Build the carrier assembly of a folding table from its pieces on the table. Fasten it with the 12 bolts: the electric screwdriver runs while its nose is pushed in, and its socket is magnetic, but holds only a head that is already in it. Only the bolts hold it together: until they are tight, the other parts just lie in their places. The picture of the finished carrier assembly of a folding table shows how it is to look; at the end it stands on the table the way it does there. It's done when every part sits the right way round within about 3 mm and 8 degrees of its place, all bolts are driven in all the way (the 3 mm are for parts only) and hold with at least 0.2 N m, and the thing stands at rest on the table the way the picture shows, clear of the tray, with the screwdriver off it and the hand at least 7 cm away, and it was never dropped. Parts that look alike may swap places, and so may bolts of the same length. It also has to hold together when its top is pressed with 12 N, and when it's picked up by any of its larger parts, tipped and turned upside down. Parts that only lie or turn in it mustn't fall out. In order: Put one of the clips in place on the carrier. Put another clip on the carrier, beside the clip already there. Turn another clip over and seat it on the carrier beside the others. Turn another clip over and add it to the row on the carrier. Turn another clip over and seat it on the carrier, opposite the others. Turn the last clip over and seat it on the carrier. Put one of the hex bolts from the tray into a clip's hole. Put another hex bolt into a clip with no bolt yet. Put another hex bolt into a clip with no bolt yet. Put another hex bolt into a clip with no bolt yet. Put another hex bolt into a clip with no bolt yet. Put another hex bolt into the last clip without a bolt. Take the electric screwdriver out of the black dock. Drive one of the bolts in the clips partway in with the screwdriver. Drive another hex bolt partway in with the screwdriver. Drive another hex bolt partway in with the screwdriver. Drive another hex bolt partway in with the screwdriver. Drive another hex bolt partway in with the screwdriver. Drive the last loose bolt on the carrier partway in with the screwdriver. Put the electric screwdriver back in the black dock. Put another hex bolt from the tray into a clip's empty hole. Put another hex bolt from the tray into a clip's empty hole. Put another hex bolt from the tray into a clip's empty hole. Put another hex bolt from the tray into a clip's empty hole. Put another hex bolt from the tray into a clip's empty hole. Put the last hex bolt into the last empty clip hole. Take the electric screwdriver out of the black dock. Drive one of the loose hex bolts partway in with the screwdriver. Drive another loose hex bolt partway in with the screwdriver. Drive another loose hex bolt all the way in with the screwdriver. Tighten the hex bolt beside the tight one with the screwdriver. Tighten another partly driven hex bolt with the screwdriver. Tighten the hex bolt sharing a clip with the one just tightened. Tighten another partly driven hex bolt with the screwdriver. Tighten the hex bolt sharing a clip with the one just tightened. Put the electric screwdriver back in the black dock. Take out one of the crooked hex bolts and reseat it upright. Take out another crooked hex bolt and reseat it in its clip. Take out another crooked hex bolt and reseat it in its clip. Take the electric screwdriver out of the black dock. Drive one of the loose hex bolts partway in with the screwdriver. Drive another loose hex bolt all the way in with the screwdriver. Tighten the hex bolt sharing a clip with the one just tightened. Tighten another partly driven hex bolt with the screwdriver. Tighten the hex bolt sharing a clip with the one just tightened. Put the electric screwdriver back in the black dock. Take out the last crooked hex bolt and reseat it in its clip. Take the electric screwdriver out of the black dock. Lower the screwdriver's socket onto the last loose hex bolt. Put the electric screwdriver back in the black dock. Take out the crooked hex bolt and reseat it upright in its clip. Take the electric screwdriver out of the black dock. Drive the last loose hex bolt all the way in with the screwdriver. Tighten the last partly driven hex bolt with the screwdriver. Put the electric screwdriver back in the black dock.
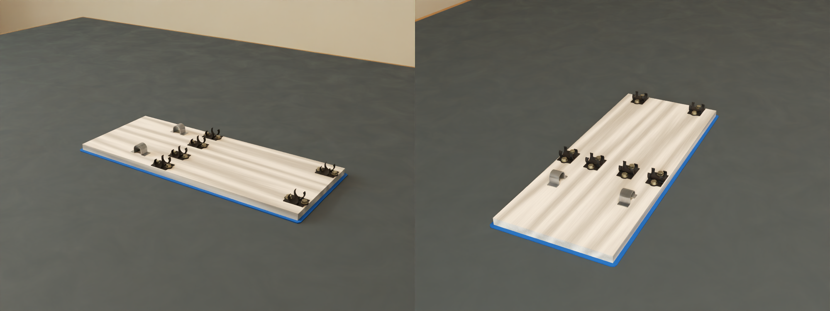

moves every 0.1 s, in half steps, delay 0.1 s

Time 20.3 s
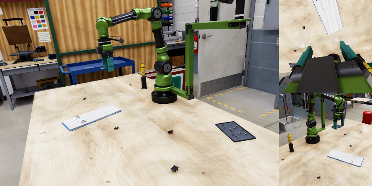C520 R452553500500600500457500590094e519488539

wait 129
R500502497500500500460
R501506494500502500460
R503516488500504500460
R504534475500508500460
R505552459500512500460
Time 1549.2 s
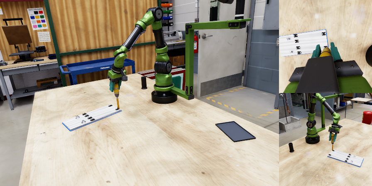C520 R454587517472590533575499566034e520488535

hold
hold
hold
hold
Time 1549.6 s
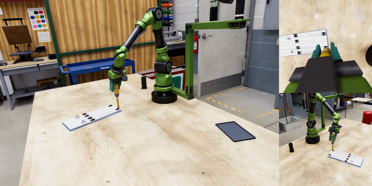C520 R454587517472590533575499566034e520488535

hold
hold
hold
hold
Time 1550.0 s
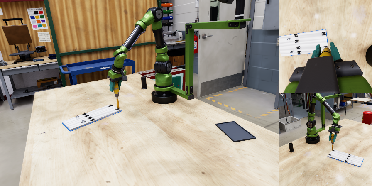C520 R454587517472590533575499566034e520488535

hold
hold
R500504500
R500506500
R500508500
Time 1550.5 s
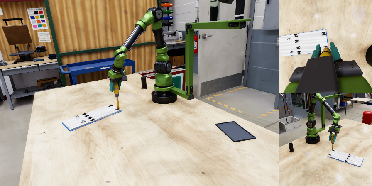C520 R454587517472590533575499566034e520488534

R500510500
hold
hold
hold
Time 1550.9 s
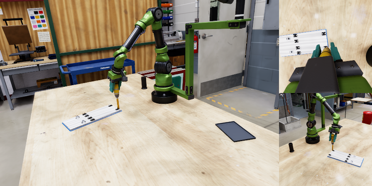C520 R454588517472590533575499566034e520488534

hold
R500506500
hold
R500506500
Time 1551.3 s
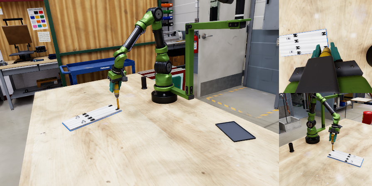C520 R454588516472590533575499566034e520488534

hold
R501506502
R501508502
R501506502
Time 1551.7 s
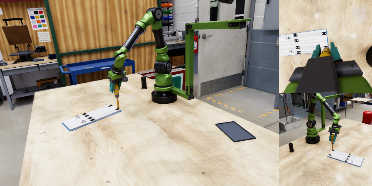C520 R454588516472590532574499567034e520488534

hold
hold
hold
R501504502
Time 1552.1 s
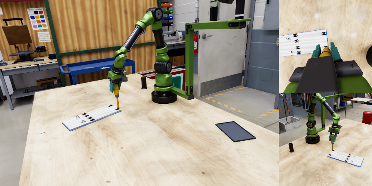C520 R454588517472590533575499566034e520488534

R501502502
R501500502
R500498500
hold
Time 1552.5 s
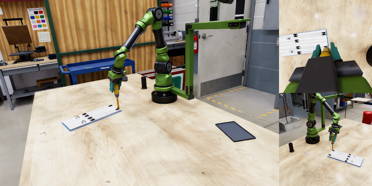C520 R454587517472590532575499566034e520488535

hold
hold
hold
hold
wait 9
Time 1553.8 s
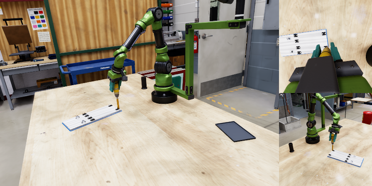C520 R454587516472590533575499566034e520488534

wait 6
R501502502
hold
R499502506496500498500
R498504511490502497500
R499504516486502498500
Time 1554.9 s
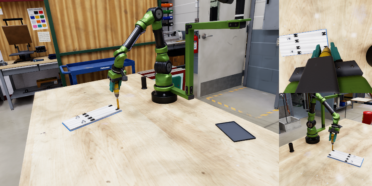C520 R453587517473591530575500566034e521488536

R498506518483502497500
R498508521480502497500
R496508522478500496500
R496510522478500496500
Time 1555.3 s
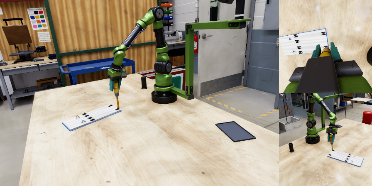C520 R453588521475595518576508565034e523487541

R496510522479500495500
R496512522480500497500
R498512521480500497500
R497512520483498497500
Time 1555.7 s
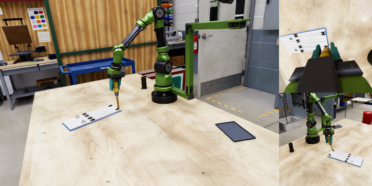C520 R452590526478598501576517563034e525487544

R498510514487498499500
R500508510493500500500
R499504506
R500500503502500499500
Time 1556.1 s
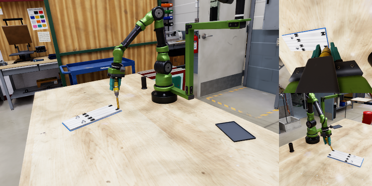C520 R452591528479597491576522561034e524487544

R498490501
R498482501
R497478500
R494480495501500502500
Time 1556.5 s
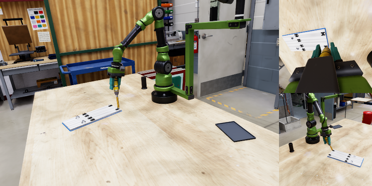C520 R452589528479598492576521562034e526487545

R483486483504500502500
R471490469508502501500
R458492456513502501500
R447492444516502501500
